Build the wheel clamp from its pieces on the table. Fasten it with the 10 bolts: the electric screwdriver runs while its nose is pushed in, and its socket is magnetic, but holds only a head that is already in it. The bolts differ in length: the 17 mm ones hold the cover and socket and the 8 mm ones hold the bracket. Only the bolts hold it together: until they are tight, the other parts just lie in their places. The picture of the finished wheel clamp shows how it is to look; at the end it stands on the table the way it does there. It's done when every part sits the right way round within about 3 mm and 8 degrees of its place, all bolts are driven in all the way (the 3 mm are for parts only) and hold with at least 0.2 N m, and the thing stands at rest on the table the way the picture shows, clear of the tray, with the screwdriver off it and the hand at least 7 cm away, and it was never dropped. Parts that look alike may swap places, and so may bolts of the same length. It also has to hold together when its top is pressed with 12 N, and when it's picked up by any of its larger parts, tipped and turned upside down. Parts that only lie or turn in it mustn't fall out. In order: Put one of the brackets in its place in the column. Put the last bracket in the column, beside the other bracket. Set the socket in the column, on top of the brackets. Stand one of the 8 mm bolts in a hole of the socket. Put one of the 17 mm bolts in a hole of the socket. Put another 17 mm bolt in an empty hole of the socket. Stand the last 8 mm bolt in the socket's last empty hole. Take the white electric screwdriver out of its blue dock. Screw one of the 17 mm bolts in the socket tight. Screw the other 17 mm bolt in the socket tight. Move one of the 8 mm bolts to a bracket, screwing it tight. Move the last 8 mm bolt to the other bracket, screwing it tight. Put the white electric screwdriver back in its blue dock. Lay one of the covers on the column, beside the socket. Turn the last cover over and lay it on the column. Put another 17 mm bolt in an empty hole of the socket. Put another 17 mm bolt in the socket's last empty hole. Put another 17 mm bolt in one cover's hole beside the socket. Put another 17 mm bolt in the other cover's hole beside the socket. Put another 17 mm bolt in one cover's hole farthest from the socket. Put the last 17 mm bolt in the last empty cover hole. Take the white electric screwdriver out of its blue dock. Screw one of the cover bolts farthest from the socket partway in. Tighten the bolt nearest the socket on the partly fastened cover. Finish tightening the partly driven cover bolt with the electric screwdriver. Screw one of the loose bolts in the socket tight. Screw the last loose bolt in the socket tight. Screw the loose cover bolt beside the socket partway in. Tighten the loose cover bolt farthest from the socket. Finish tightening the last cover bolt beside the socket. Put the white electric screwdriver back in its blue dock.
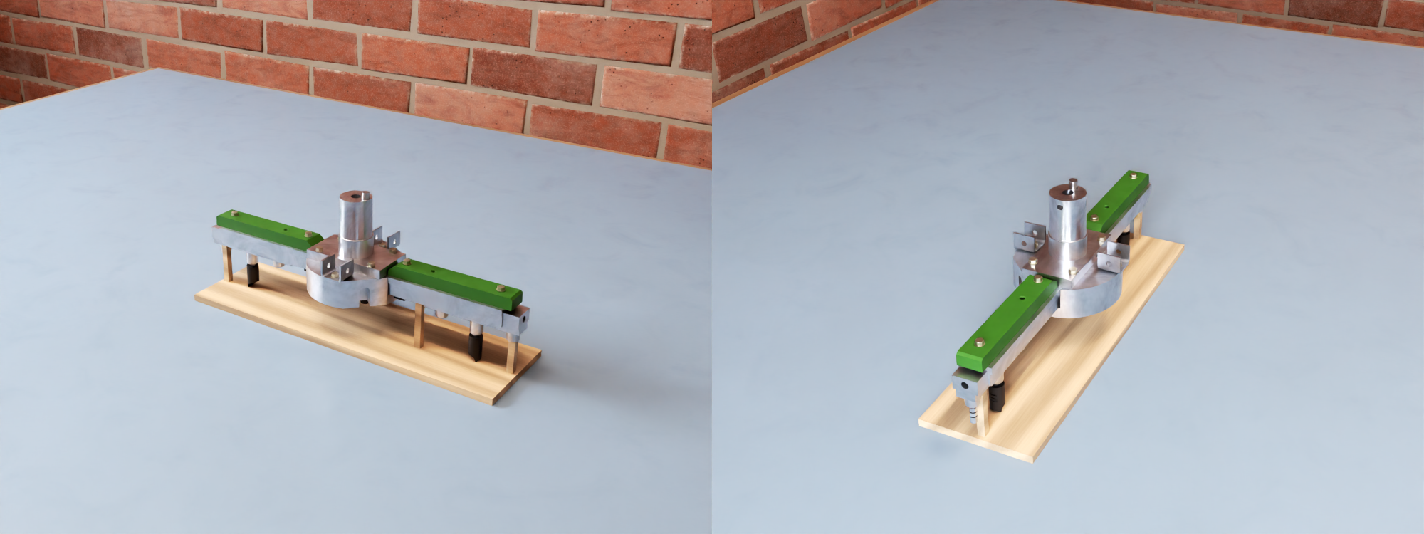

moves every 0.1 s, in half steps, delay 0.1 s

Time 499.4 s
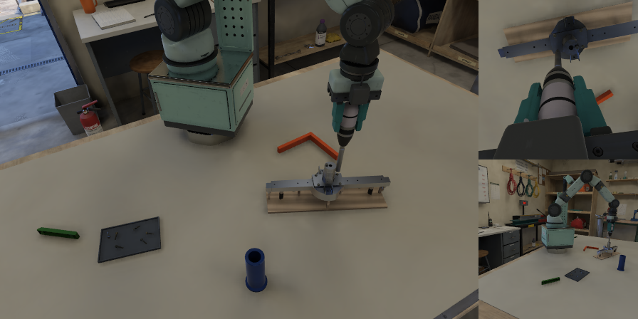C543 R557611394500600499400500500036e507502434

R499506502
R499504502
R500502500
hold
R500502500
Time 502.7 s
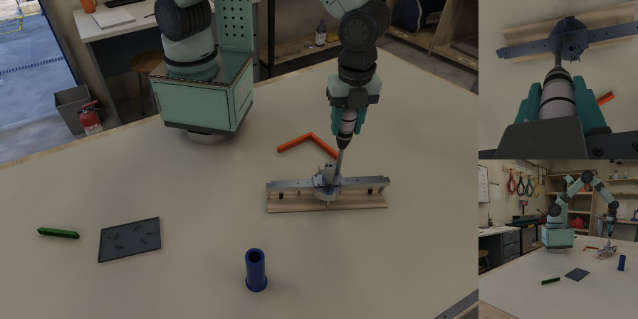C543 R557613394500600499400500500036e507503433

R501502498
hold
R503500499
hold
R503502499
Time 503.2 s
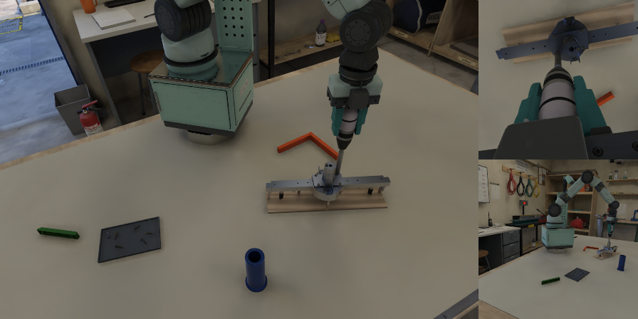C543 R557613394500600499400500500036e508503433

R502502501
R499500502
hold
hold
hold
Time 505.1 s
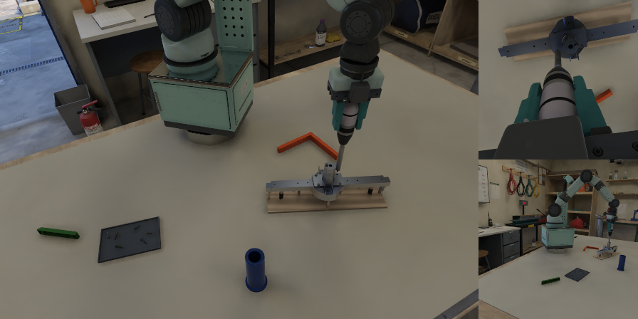C543 R557609394500600499400500500036e506501434

R483480508
R476482510
R475490512
R477500513
R481508511502500501500
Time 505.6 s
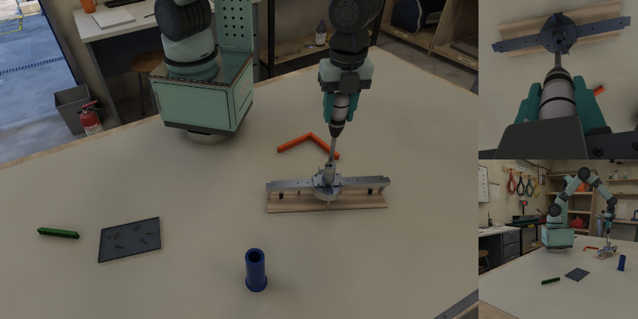C543 R552606396500600499400500500036e502497437

R486510507
R493510503
R497508501
R497504501
hold
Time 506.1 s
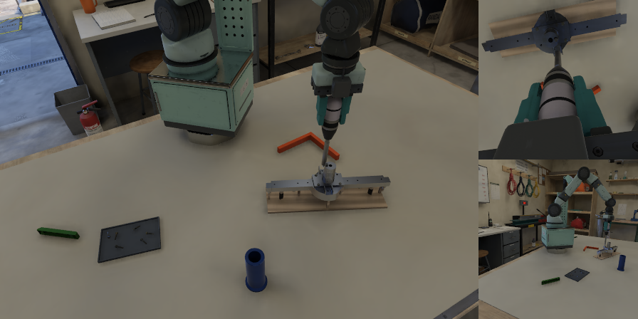C543 R549609398500600500400500500036e501497437

hold
hold
hold
hold
hold
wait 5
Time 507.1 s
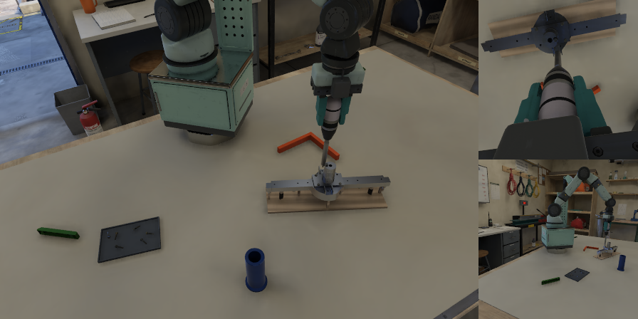C543 R549609398500600500400500500036e501497437

hold
hold
hold
hold
hold
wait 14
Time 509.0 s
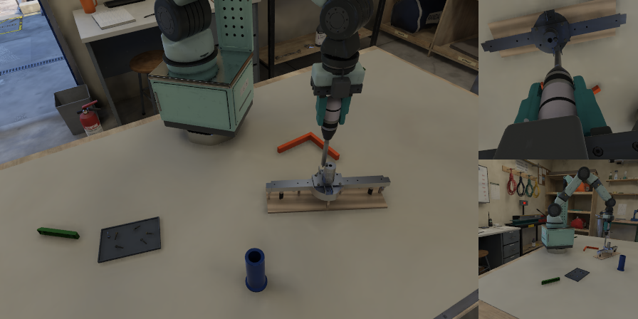C543 R549609398500600500400500500036e501497437

hold
hold
hold
hold
hold
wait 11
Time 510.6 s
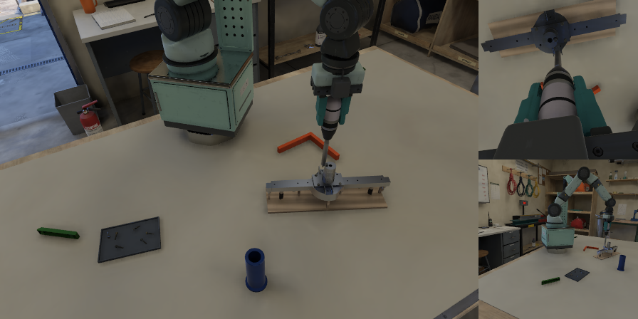C543 R549609398500600500400500500036e501497437

hold
hold
hold
hold
hold
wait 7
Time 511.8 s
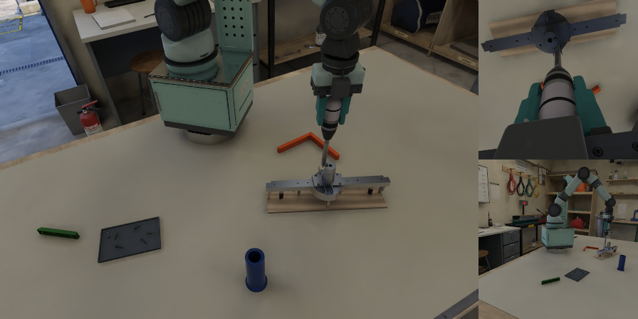C543 R549609398500600500400500500036e501497437

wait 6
R500500500
R501504503
R501508506
R501508506
R502508504
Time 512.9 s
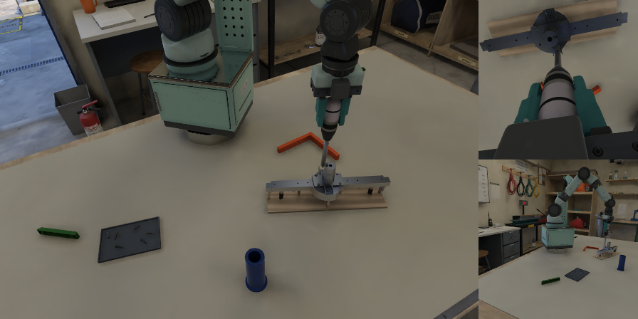C543 R549610399500600500400500500036e502497437

R501508503
R500508500
R500506500
R502504501
R502502501
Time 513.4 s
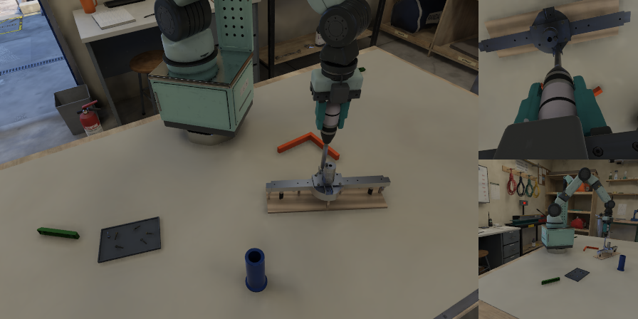C543 R549613399500600500400500500036e503498436

hold
R500500500
R500502500
R500502500
R500502500
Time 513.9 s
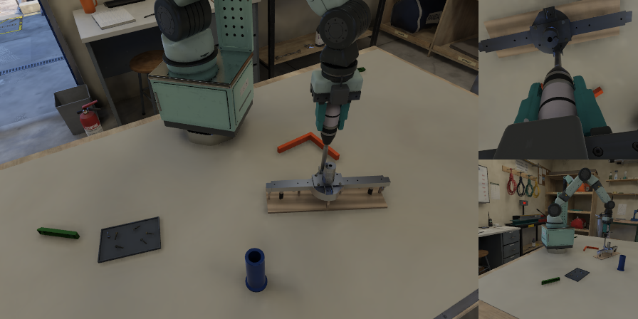C543 R549614399500600500400500500036e503498436

hold
R500502500
hold
R500502500
hold
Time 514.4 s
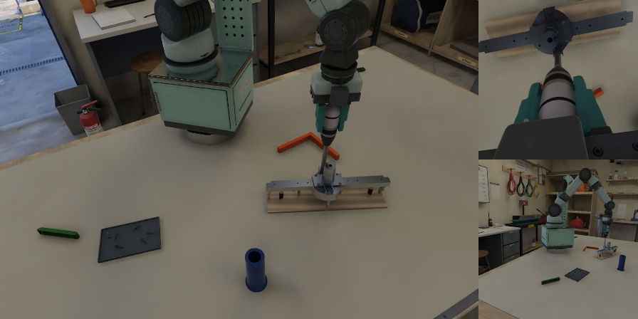C543 R549615399500600500400500500036e504499435

R502502501
R500498500
hold
hold
hold
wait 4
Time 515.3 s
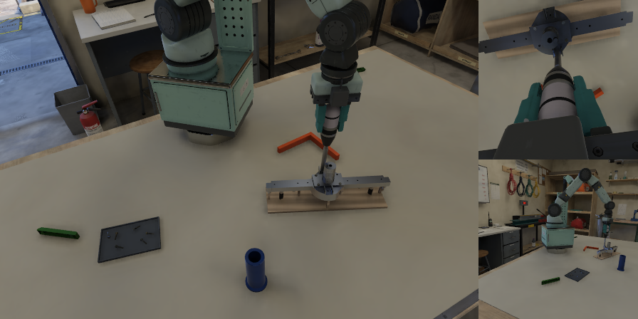C543 R549615399500600500400500500036e504499435

hold
R502502501
R502506501
R501510503
hold
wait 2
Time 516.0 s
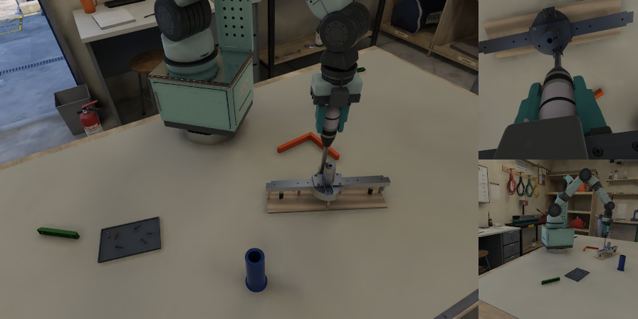C543 R549615399499600499400499500036e504499435

R500506500
R500508500
hold
hold
hold
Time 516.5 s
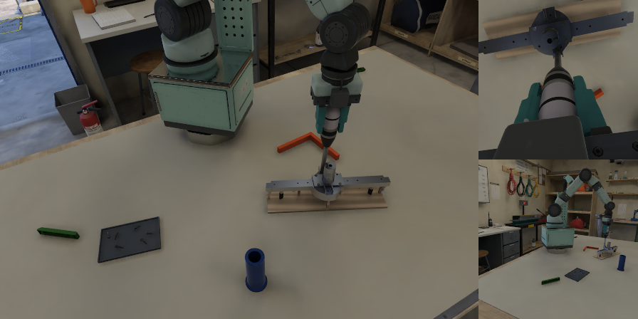C543 R549616399499600500400499500036e505499435

hold
R501508503
hold
hold
hold
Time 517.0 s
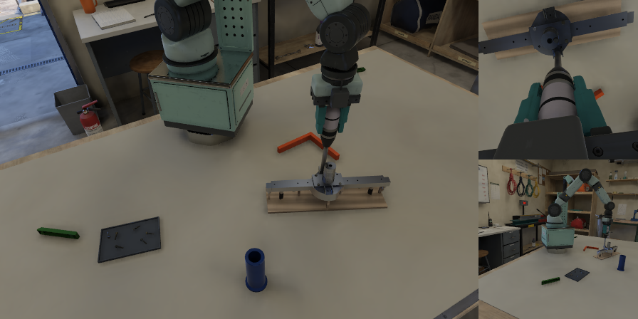C543 R549616399499600499400499500036e505499435

hold
hold
hold
R500508500
hold
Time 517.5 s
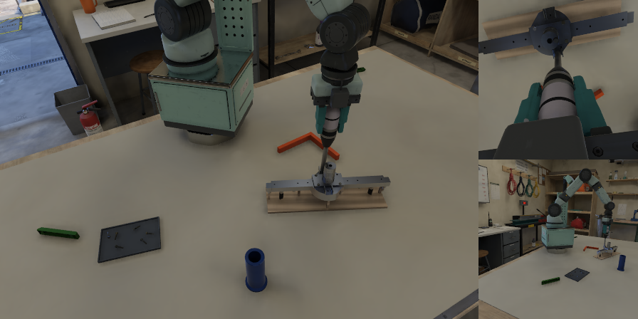C543 R549616399499600499400499500036e505499435

hold
hold
hold
hold
hold
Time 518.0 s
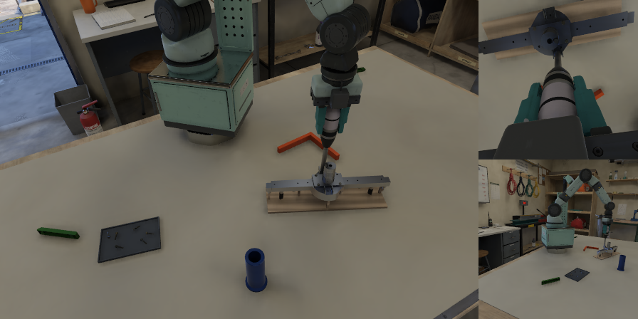C543 R549616399499600500400499500036e505500435

hold
R499508502
hold
hold
hold
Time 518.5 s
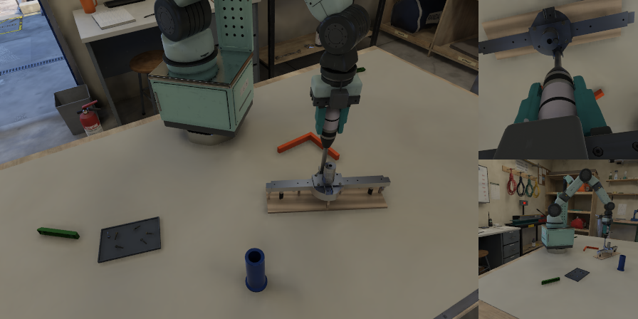C543 R549616399500600500400500500036e505500435

hold
hold
R502508501
hold
hold
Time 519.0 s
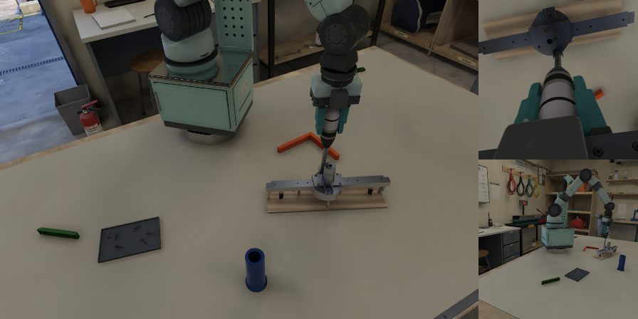C543 R549616399499600500400499500036e505500435

hold
hold
hold
hold
hold
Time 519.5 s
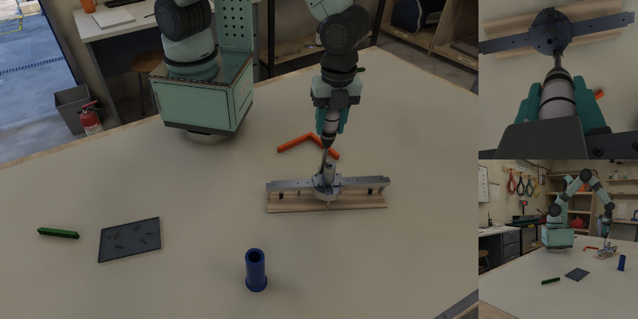C543 R549616399499600500400499500036e505500435

hold
hold
hold
hold
hold
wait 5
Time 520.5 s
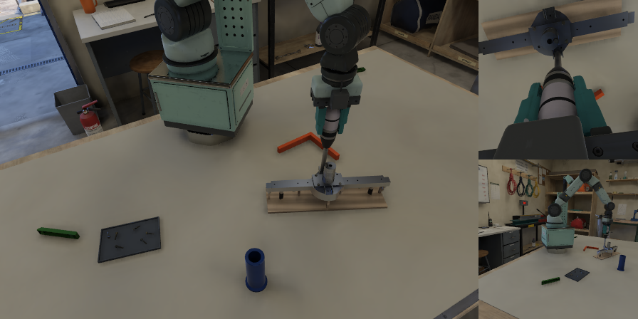C543 R549616399499600500400499500036e505500435

hold
hold
hold
hold
hold
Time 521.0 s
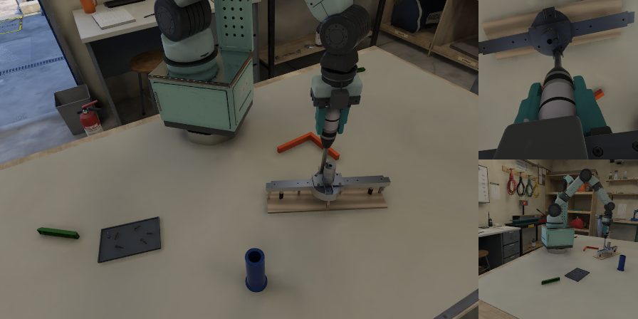C543 R549616399499600500400499500036e505500435

hold
hold
hold
hold
hold
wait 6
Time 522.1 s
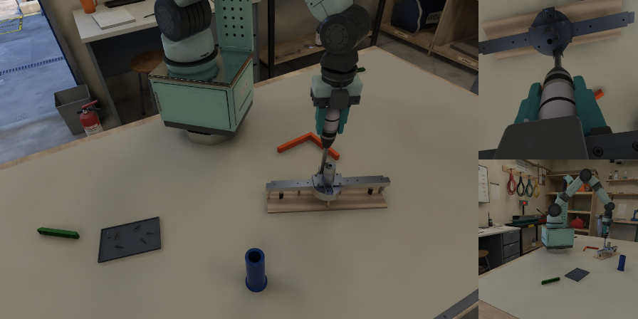C543 R549616399499600500400499500036e505500435

hold
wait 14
R499504502
R501498503
R501492503
R502488501
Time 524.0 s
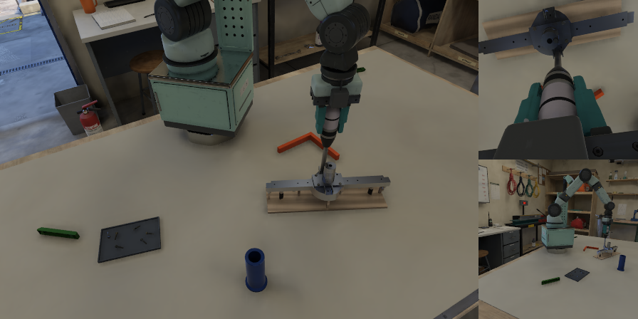C543 R549615399499600499400499500036e505499435

R500484500
R500480500
R494480494
R492478487
R486478481
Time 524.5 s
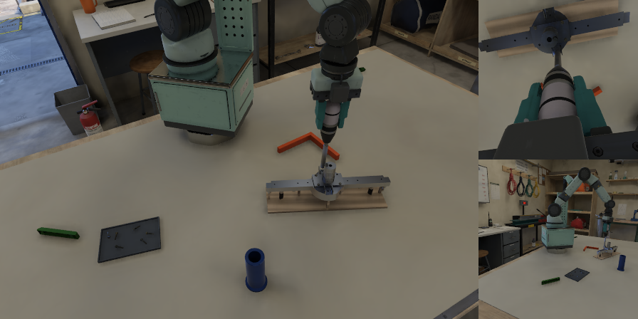C543 R549612398500600500400500500036e503498436

R483478479
R483484479
R485490480
R490496486
R496500492
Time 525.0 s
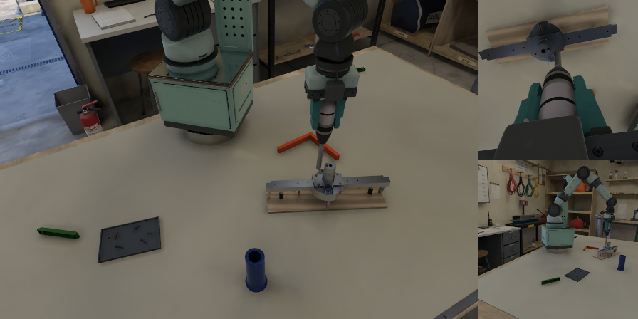C543 R545608393500600500400500500036e499496435

hold
hold
hold
R500498500501500498500
hold
hold
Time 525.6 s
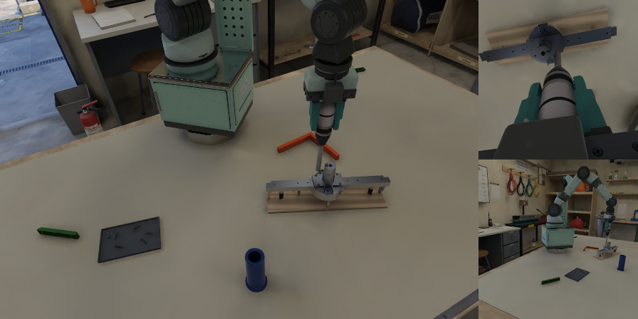C543 R544608392500600500400500500036e499497434

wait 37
R499502502
R498506503
R497508505
R497510505
R498510503
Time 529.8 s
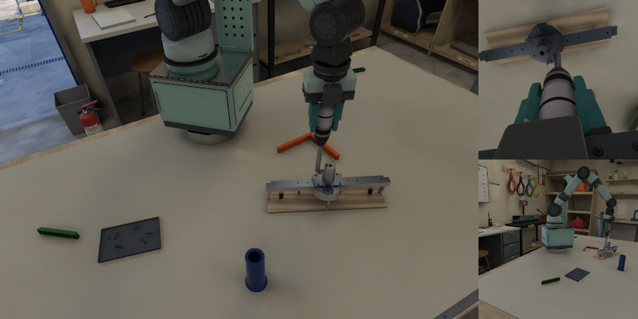C543 R544609393500600500400500500036e499497434

R502508501
R503506499
R501506498
R498504499
R498502499
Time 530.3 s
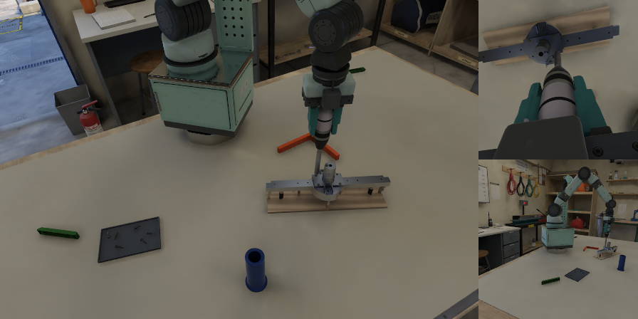C543 R544612393500600500400500500036e500498433

R500500500
R500502500
R500502500
R500502500
hold
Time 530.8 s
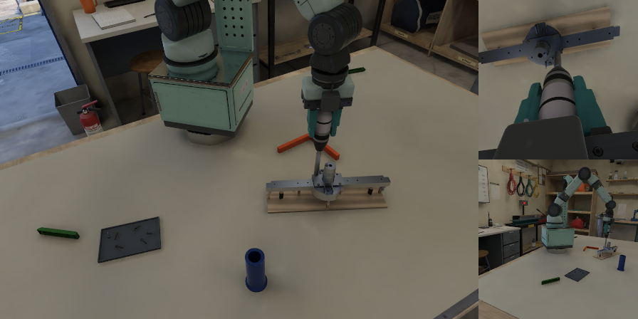C543 R544613393500600500400500500036e500498433

R500502500
hold
R500502500
R500498500
hold
hold
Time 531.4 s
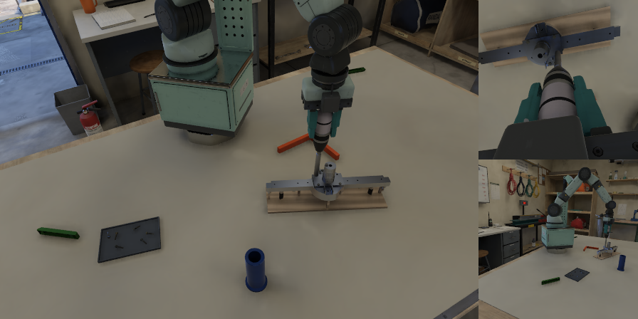C543 R544614393500600500400500500036e500499433

hold
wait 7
R500496500
R500492500
R500486500
R500482500
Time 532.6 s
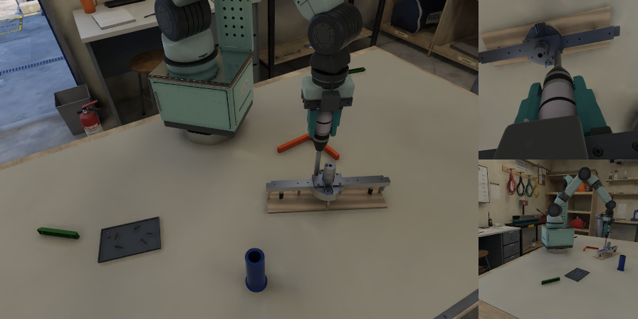C543 R544613393500600500400500500036e500498433

R500480500
R502480501
R500470500
R500458500
R499444497
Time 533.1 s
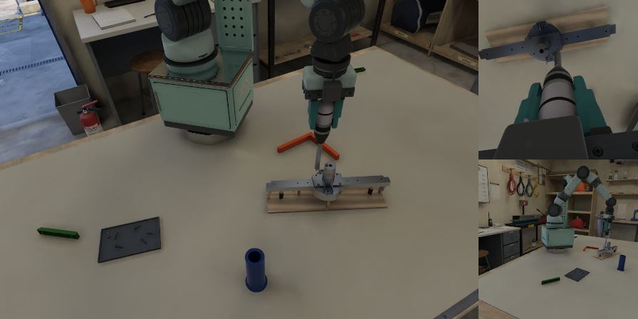C543 R544606393500600500400500500036e498496435

R499436497
R504446491
R509462480
R514492468
R517520461
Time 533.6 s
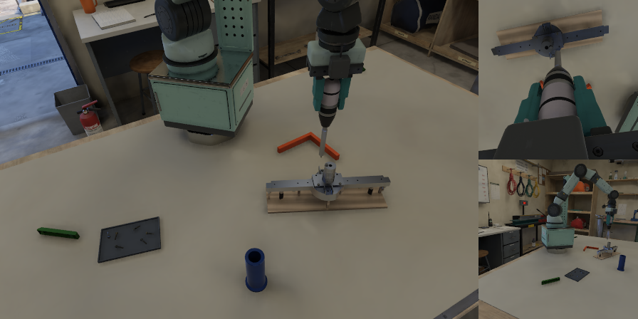C543 R545594390500600500400500500036e494492438

R517542456
R515554460
R509552472
R506542484
R506526492
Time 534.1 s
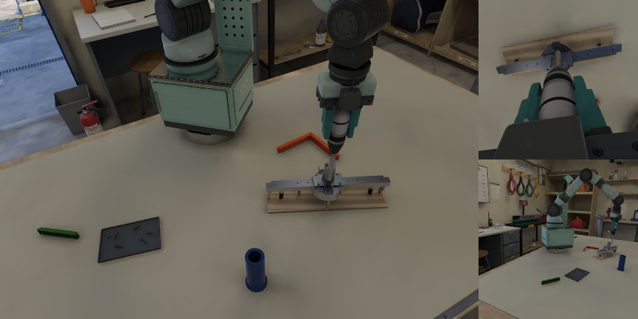C543 R549606381500600500400500500036e501501429

R502512497
R500504500
hold
hold
R500498500
hold
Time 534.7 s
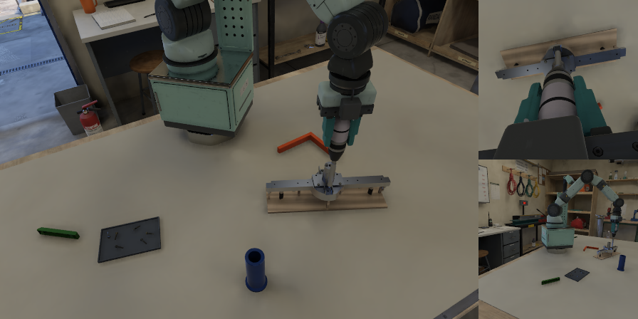C543 R549609380500600500400500500036e502503427

hold
hold
hold
hold
hold
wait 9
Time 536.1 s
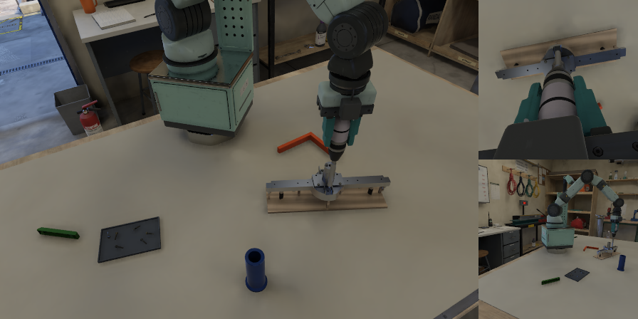C543 R549609380500600500400500500036e502503427

hold
hold
hold
hold
hold
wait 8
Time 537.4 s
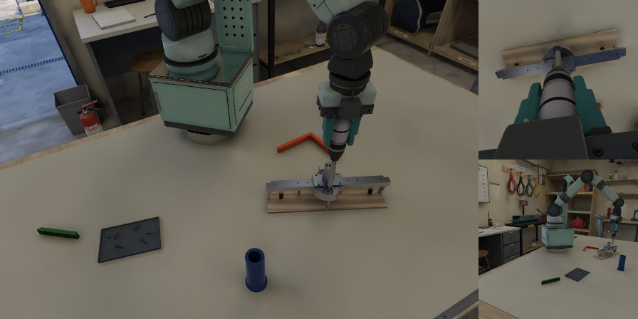C543 R549609380500600500400500500036e502503427

R501502503
R499506504
R499508504
R499508504
R499508504
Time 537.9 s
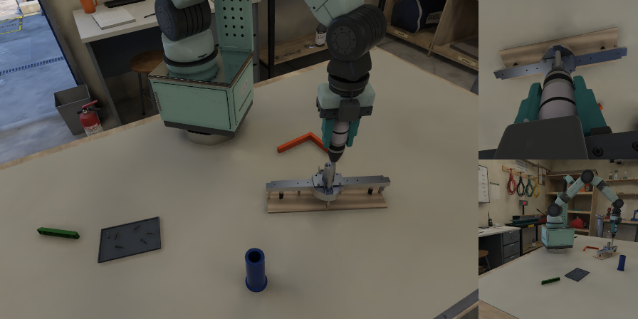C543 R549611381500600500400500500036e503504427

R499508502
R500506500
R500504500
hold
R500500500
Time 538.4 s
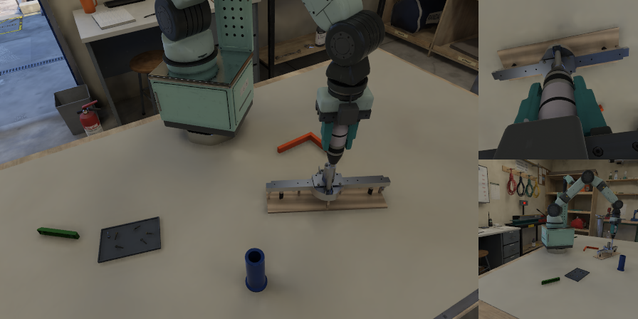C543 R549613381500600500400500500036e503504426

R500502500
hold
R500500500
R500500500
R500502500
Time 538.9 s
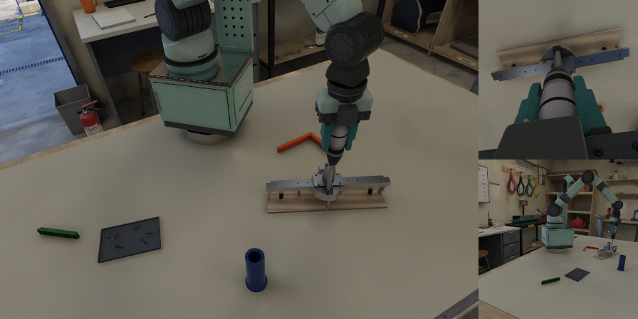C543 R549614381500600500400500500036e503505426

hold
R500502500
hold
R500502500
hold
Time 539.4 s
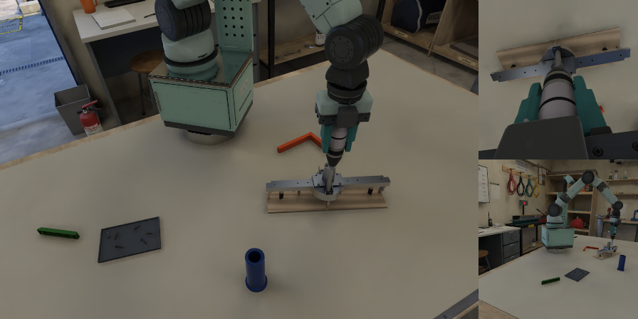C543 R549614381500600500400500500036e504505426

R500502500
hold
R500498500
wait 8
R500500500
R500504500
R500508500
hold
R500506500
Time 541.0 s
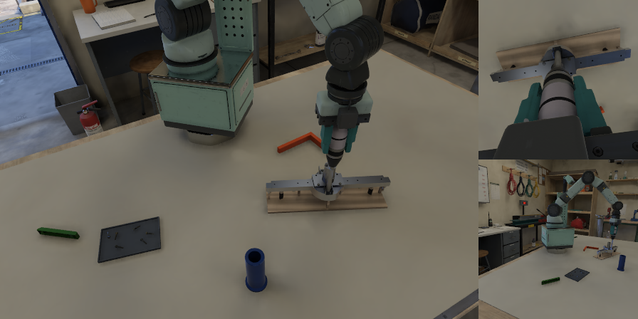C543 R549615381500600500400500500036e504505426

R499508502
hold
hold
R500506500
hold
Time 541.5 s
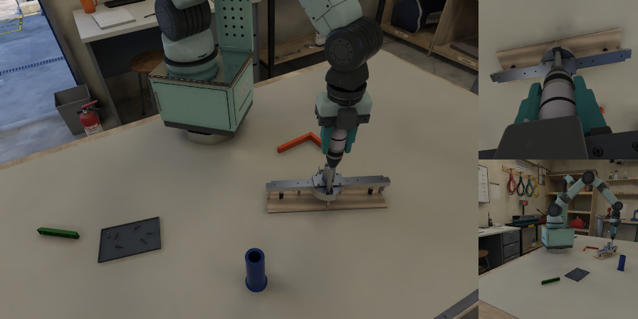C543 R549615381500600500400500500036e504505426

R500508500
hold
hold
R499508502
hold
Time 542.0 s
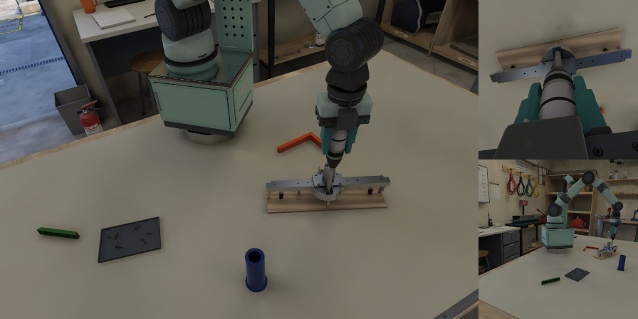C543 R549616381500600500400500500036e504506425

hold
hold
hold
R500508500
hold
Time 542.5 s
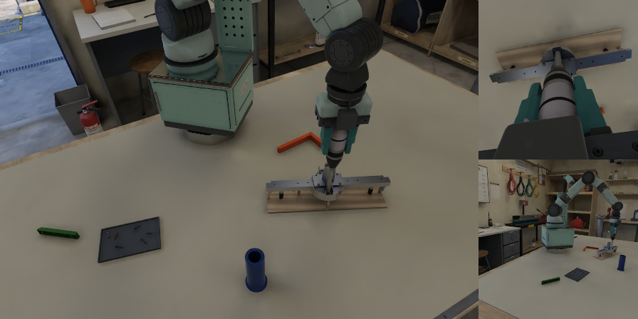C543 R549616381500600500400500500036e504506425

hold
hold
hold
hold
R499508502
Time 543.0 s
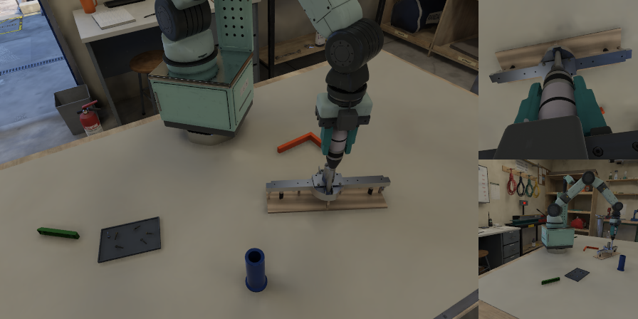C543 R549616381500600500400500500036e504506425

hold
hold
hold
hold
R500508500
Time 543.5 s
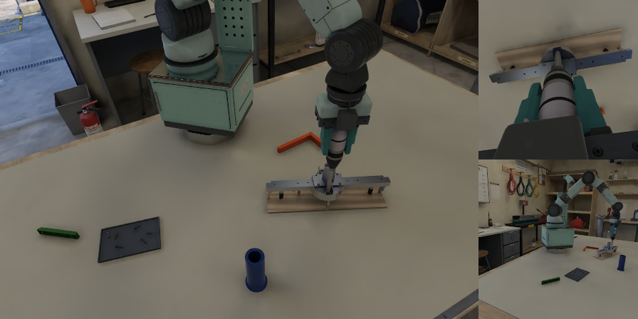C543 R549616381500600500400500500036e504506425

hold
hold
hold
hold
hold
